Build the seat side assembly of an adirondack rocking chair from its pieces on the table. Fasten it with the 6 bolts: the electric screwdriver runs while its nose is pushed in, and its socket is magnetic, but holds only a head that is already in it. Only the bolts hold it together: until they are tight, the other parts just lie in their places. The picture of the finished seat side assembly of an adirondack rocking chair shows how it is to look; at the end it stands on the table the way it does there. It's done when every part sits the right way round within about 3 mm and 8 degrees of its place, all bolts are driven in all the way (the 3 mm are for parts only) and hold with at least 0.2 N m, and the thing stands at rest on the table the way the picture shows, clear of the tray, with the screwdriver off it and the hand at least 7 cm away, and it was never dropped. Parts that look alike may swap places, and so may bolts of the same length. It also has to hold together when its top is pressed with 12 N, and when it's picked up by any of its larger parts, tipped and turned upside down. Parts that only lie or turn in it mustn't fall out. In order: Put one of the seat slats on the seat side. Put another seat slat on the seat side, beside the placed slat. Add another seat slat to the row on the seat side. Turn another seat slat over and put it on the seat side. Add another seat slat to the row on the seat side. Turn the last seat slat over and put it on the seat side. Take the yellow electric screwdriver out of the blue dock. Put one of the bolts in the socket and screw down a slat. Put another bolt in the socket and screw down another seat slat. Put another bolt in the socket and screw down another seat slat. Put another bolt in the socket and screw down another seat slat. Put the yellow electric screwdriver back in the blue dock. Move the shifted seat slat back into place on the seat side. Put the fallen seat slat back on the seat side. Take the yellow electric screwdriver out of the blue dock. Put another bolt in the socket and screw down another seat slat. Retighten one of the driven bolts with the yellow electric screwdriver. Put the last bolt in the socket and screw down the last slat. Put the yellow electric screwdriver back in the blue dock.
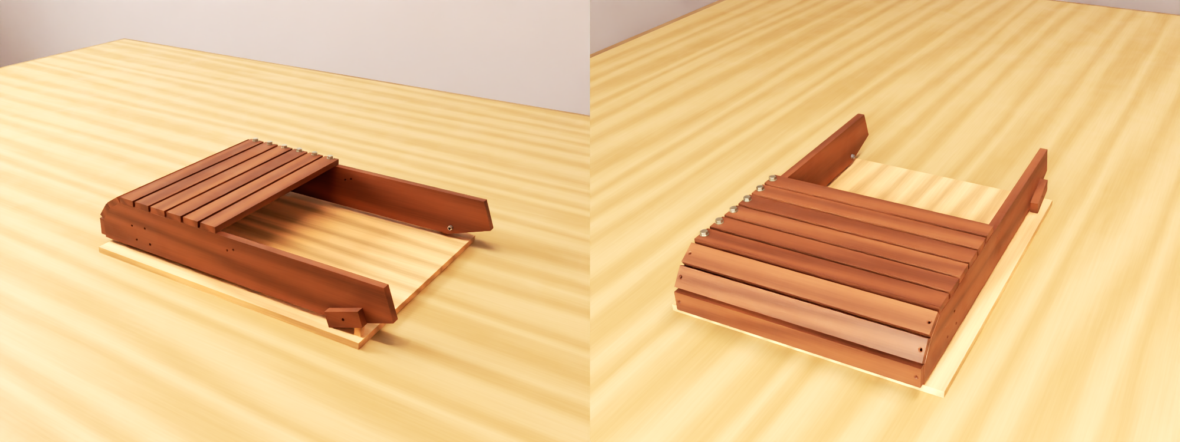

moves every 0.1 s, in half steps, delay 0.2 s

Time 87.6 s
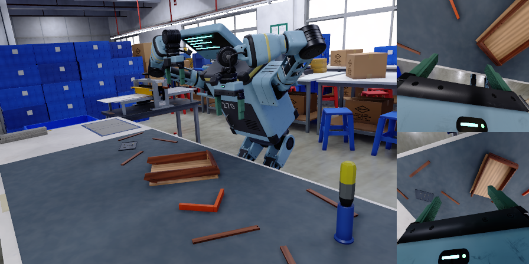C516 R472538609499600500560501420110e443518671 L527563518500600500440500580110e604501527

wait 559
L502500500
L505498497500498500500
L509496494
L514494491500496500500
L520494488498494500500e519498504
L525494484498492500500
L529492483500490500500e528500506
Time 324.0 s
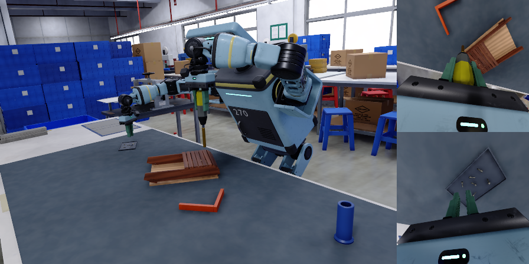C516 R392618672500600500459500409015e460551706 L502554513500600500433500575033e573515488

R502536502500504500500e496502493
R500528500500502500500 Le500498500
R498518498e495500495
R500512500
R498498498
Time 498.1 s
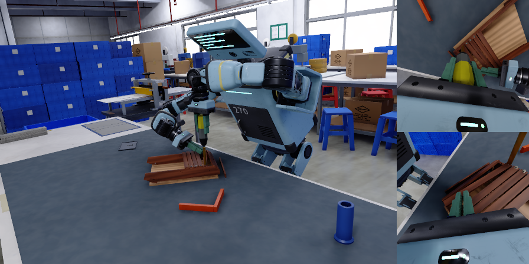C516 R499614569579550465460500408005e453582665 L501580532500600500433500574034e564525488

L500512500
hold
L500512500
hold
hold
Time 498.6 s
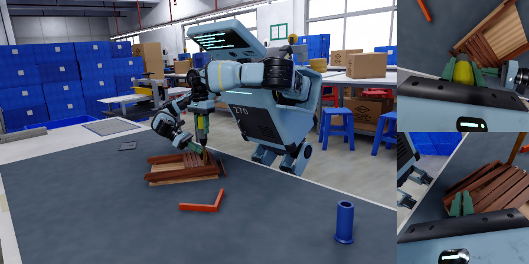C516 R499614569579550465460500408005e453582665 L501580532500600500433500574034e564525488

hold
L500512500
hold
hold
hold
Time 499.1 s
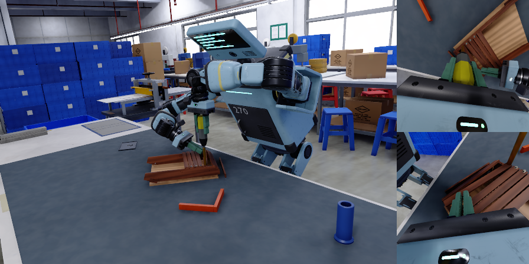C516 R499614569579550465460500408005e453582665 L501581532500600499433500574034e564525488

hold
hold
hold
hold
hold
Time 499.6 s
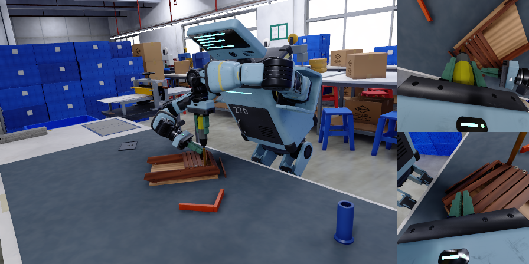C516 R499614569579550465460500408005e453582665 L501581532500600499433500574034e564525488

hold
hold
hold
hold
hold
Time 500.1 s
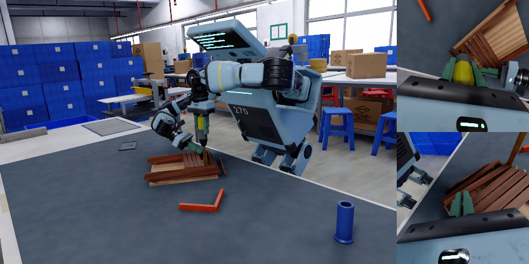C516 R499614569579550465460500408005e453582665 L501581532500600500432500573034e564525488

hold
hold
hold
hold
hold
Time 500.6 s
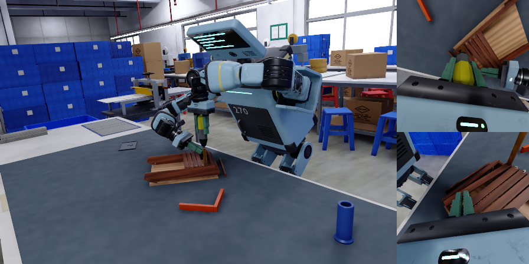C516 R499614569579550465460500408005e453582665 L501581532500600500433500574034e564525488

hold
hold
hold
hold
hold
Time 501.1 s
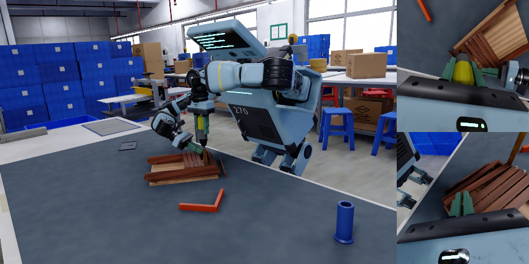C516 R499614569579550465460500408005e453582665 L501581532500600500433500574034e564525488

hold
hold
hold
hold
hold
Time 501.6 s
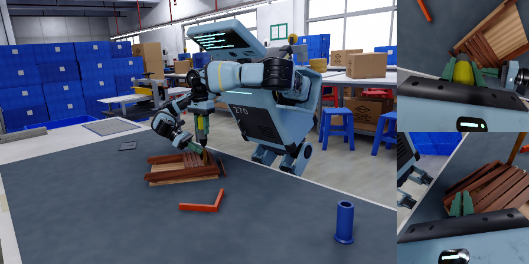C516 R499614569579550465460500408005e453582665 L501581532500600500433500574034e564525488

hold
hold
hold
hold
hold
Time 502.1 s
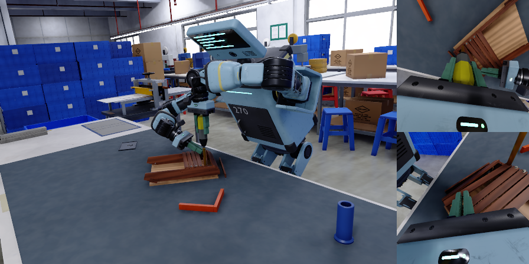C516 R499614569579550465460500408005e453582665 L501581532500600500433500574034e564525488

hold
hold
hold
R500502500 L502506498
R500506498 L502500498
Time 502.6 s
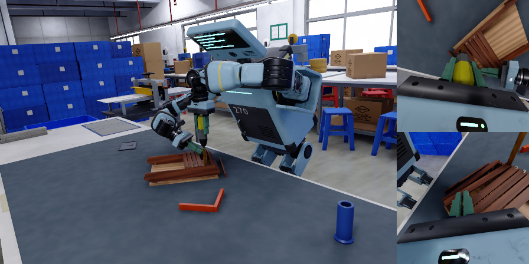C516 R499614569579550465460500408005e453582665 L501581532500600500433500574034e564525488

L502494498
L500488500
L500482500
L500472500
R497492503 L500460498
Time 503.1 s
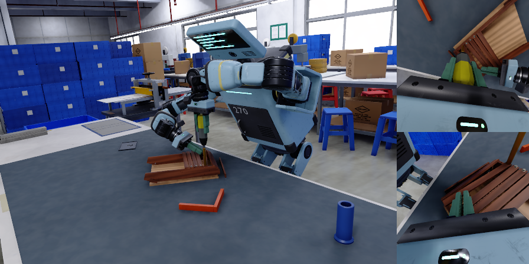C516 R498614569580550465460500408005e453582665 L501579532500600500433500574034e564524488

R489474506 L499452496
R477460515504502501500 L499446476e515476501
R463458527509504502500 L502440453
R446472544519510504500 L505436438
R432490562530518506500 L504436436
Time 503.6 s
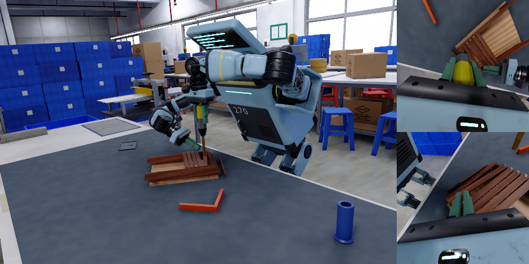C516 R495608571579551466459502409005e452580666 L501568528500600500433500574034e566520488

R425500570536522506500 L502446444
R424504572538524506500 L501458457498502500500
R424504574537524508500e503456551 L500476473
R425502578537526510500
R424502576535528511500
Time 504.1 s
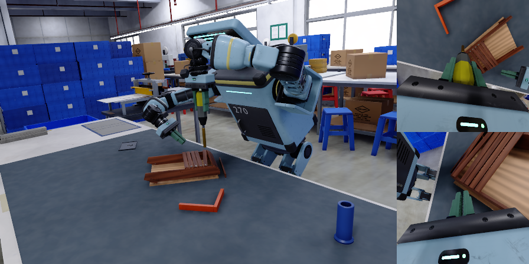C516 R473606591568567470440527425005e451566683 L502554513500600500433501575034e572516487

R426504573535528509503
R424504574533530509500
R422502574531530512500
R422504574532532514500
R424506574530534514500
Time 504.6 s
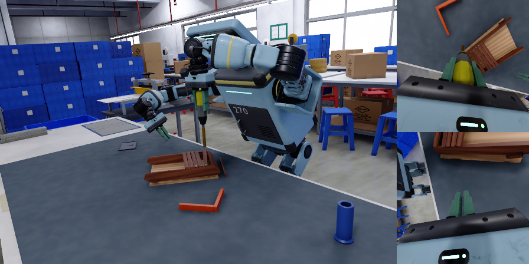C516 R455607609554580476421539452006e454560693 L502554513500600499433501575034e572516487

R424506574527534512500
R422504574527534512503e511480522
R419502569526534515500
R416500567524536517500
R417502569522538516500
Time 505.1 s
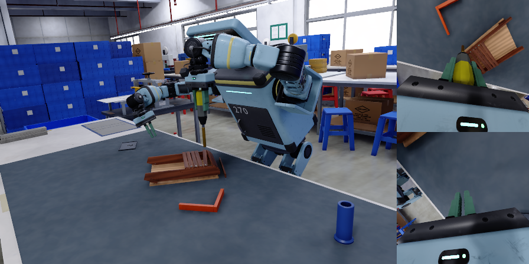C516 R433608629537591484407536491009e457555701 L502553513500600499433501575034e572516487

R417502571520538516500
R414500574518538519500
R414498574516538519505
R416500574516538519500
R415506572515538521500
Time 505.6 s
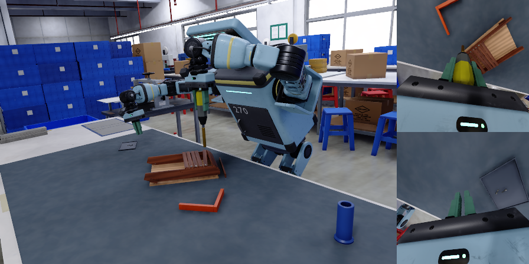C516 R407608651516598493408518534009e459553703 L502554513500600499433501575034e572516487

R426518563512534520497
R443530549507526515500
R465534528504516509500e497502497
R488534509 Le503494503
R500520500
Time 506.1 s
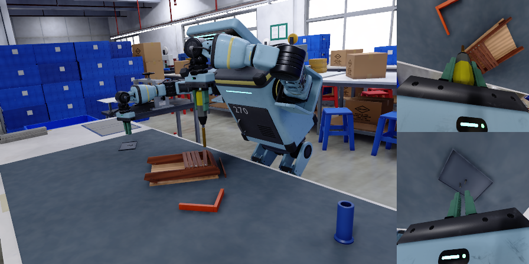C516 R390614666501600500420501559011e458554702 L502554513500600499433501575034e572517487

hold
L500500500
hold
hold
hold
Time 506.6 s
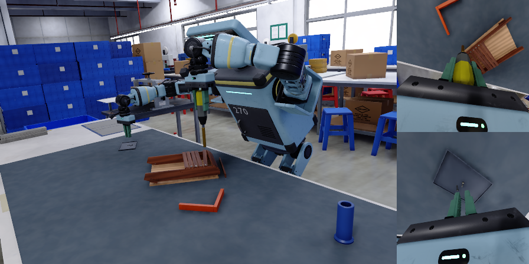C516 R390616666501600500420501560011e458554702 L502554513500600499433501575034e572515487

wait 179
R500492502
R501480504
R507462496500496500500
R519448484500490500500
R540454467500478498500
R561476452501466494500
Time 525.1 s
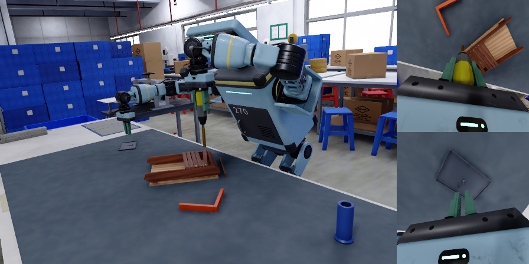C516 R391610665501600500418501558011e458552703 L502554513500600499433501575034e572516487

R575492441500458492500
R581500437498456492500
R583500437496454493500
R580500436496454491503
R580502434496454491500
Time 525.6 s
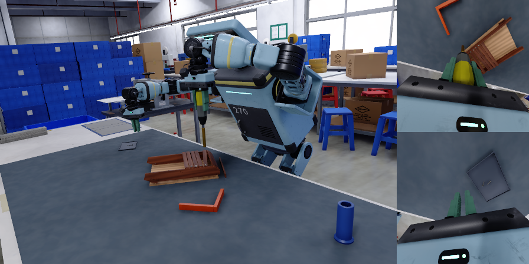C516 R410605651505600501404505526011e460551706 L502554513500600499433501575034e572516487

R582504433496456491495
R582506433494456491500
R580506436494456491500e487500478
R582504435492456492500
R582502433492456493500
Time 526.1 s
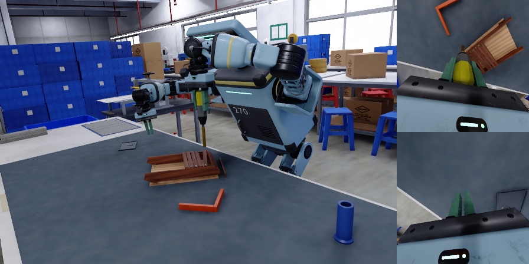C516 R432606633513599501402513483007e458553703 L502554513500600499433501575034e572515487

R582500433492456492500
R581496431492454492500
R580496434492456492500e476504446
R579496432490456492500
R576498434488456492500
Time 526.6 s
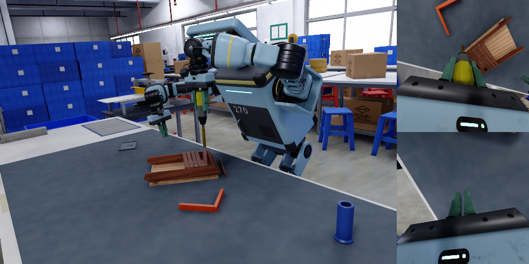C516 R454606615519598501420516443007e453555693 L502554513500600499433501575034e572515487

R578502436488456492503
R581504437490458492503
R582504435488458492503e485512421
R580504436486458493497
R578502436486456493500
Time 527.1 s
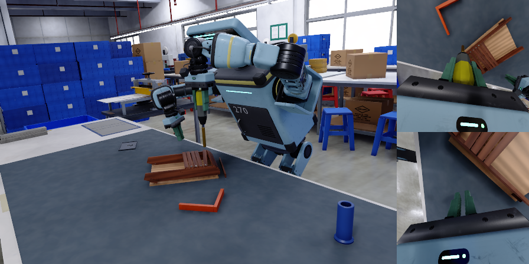C516 R476606597526597501451514414011e448558674 L502554513500600499433501575034e572515487

R580498434486456493500
R578498436486458493500
R570506446486464493500e510512424
R555520459490472494500
R534528476493484497500
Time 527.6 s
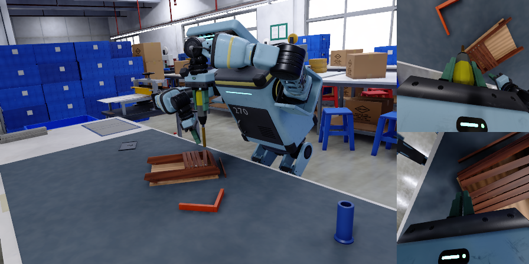C516 R497607579532595501490504401005e447562651 L502554513500600499433501575034e572516487

R514528489
R502520498
R500508500500500500500
hold
R500500500
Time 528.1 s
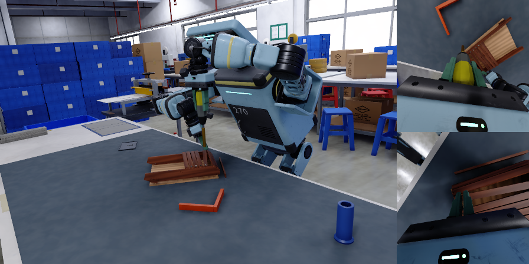C516 R504613575534594500500500400005e449566642 L502554513500600499433501575034e572516487

hold
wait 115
R500504500
R502510500
R502512498
R502510498
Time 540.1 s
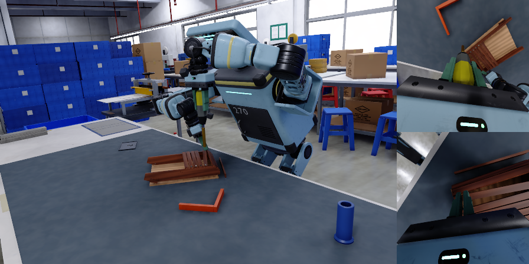C516 R504613575534594500500500400005e449566642 L502554513500600499433501575034e572516487

R502508500
R502510500
R502512500
R502514500
R502516500
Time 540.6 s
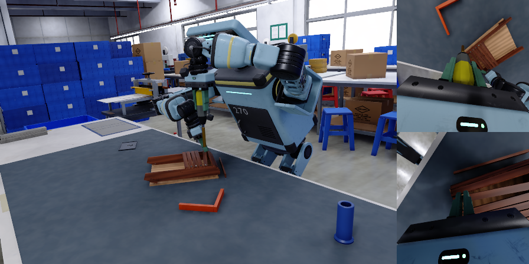C516 R504615574534594500500500400005e449567642 L502553513500600499433501575034e572516487

R502518500
hold
hold
hold
hold
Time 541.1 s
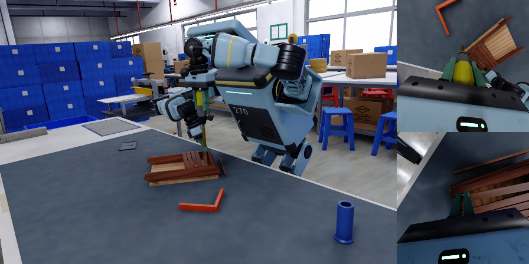C516 R504615574534594500500500400005e449567642 L502553513500600499433501575034e572516487

hold
hold
hold
hold
hold
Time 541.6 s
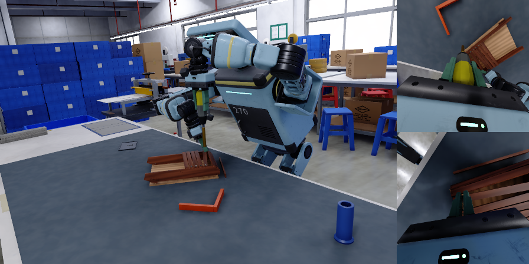C516 R504615574534594500500500400005e449568642 L502554513500600499433501575034e572516487

hold
hold
R500518500500498500500
R496518499
R494518499500496500500
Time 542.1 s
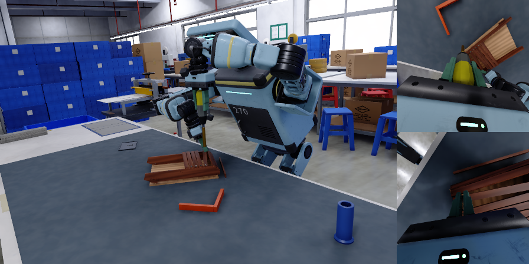C516 R504615574534594500500500400005e449568642 L502553513500600499433501575034e572516487

R492518500500496500500
R488518501500496502500
R485518499500496502500
R483516498500496502500
R481516498501496504500
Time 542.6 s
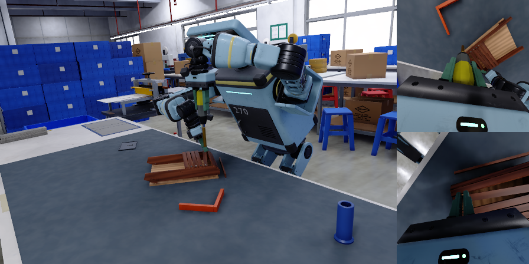C516 R504615574535594501504500400005e449568642 L502553513500600499433501575034e572516487

R482518500501496504500
R488518503
hold
hold
hold
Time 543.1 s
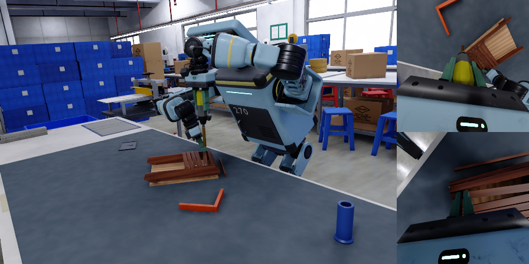C516 R502615574535594503508500400005e449567642 L502553513500600499433501575034e572516487

hold
hold
hold
hold
hold
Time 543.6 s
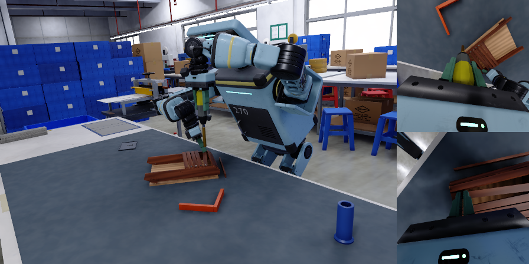C516 R502615574535594502508500400005e449567642 L502553513500600499433501575034e572516487

hold
hold
hold
hold
hold
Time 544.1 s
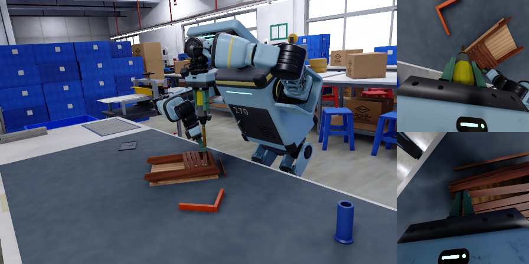C516 R502615574535594502508500400005e449567642 L502553513500600499433501575034e572516487

hold
hold
hold
hold
hold
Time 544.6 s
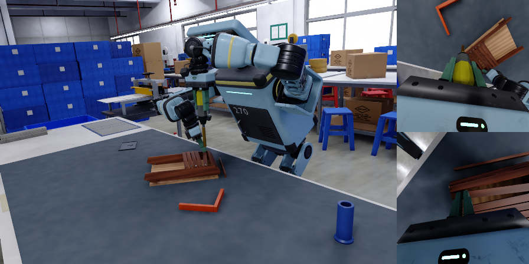C516 R502615574535594502508500400005e449567642 L502553513500600499433501575034e572516487

hold
hold
hold
hold
hold
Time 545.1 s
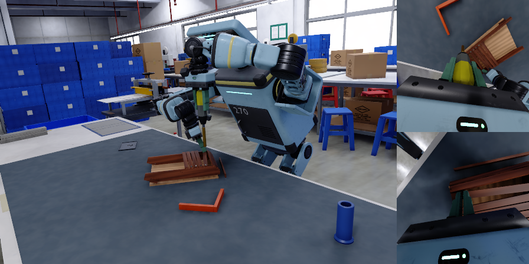C516 R502615574535594502508500400005e449567642 L502553513500600499433501575034e572516487

hold
hold
hold
hold
hold
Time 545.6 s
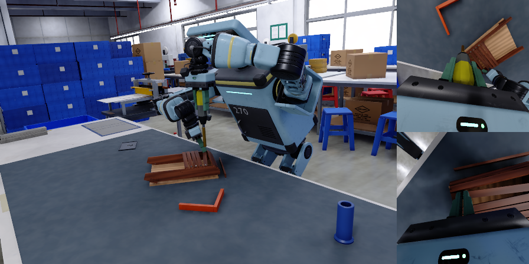C516 R502615574535594502508500400005e449567642 L502553513500600499433501575034e572516487

hold
hold
hold
hold
hold
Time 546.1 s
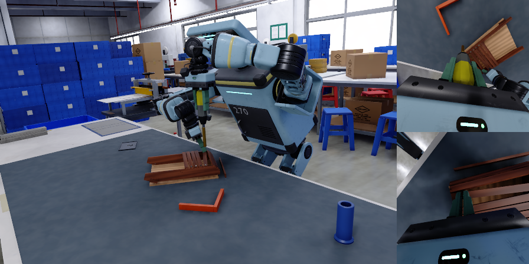C516 R502615574535594502508500400005e449567642 L502553513500600499433501575034e572516487

hold
hold
hold
hold
hold
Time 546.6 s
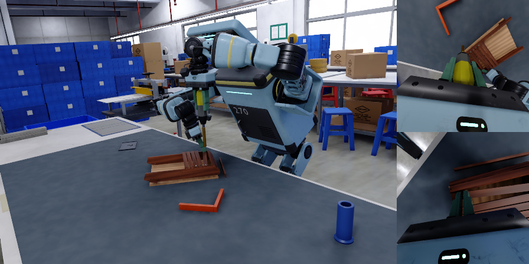C516 R502615574535594502508500400005e449567642 L502553513500600499433501575034e572516487

hold
hold
hold
hold
hold
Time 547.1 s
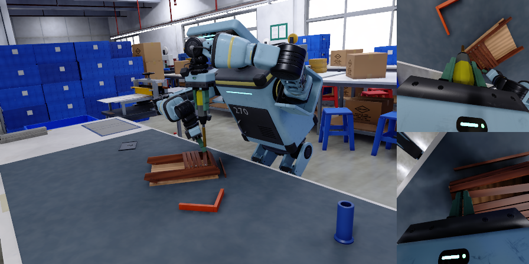C516 R502615574535594502508500400005e449567642 L502553513500600499433501575034e572516487

hold
hold
hold
hold
hold
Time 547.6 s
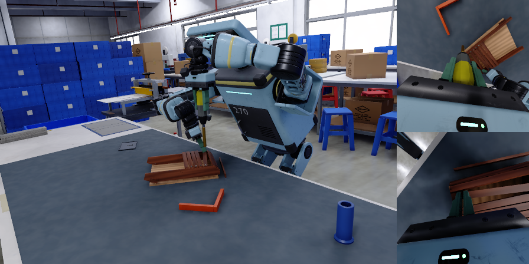C516 R502615574535594502508500400005e449567642 L502553513500600499433501575034e572516487

hold
hold
hold
hold
hold
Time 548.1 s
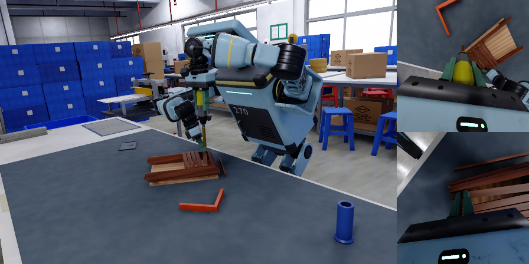C516 R502615574535594502508500400005e449567642 L502553513500600499433501575034e572516487

hold
hold
hold
hold
hold
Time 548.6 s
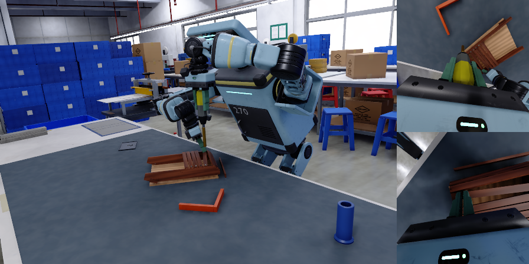C516 R502615574535594502508500400005e449567642 L502553513500600499433501575034e572516487

hold
hold
hold
hold
hold
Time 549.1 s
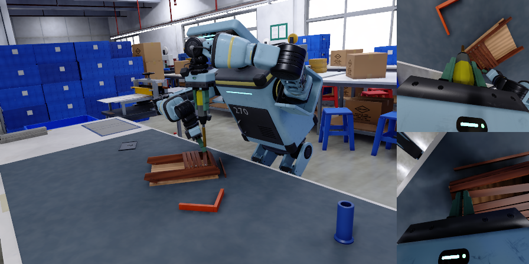C516 R502615574535594502508500400005e449567642 L502553513500600499433501575034e572516487

hold
hold
hold
hold
hold
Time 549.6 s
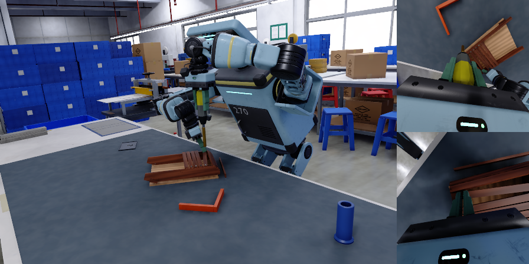C516 R502615574535594502508500400005e449567642 L502553513500600499433501575034e572516487

hold
hold
hold
hold
hold
